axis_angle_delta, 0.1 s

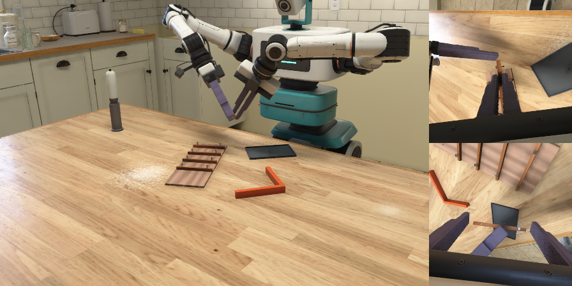R 445 -12 881, 0 56 -83, -75 -55 -37, 125. L 429 3 886, 0 -56 -83, -31 79 -53, 8. Base. Camera 1455 799 1275, -71 -62 -35, -65 76 -3

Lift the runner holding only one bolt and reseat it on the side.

right position: 0.0 0.0 -0.1; gripper: 10.2
left gripper: 0.5
base: 0.0 0.0 0.0
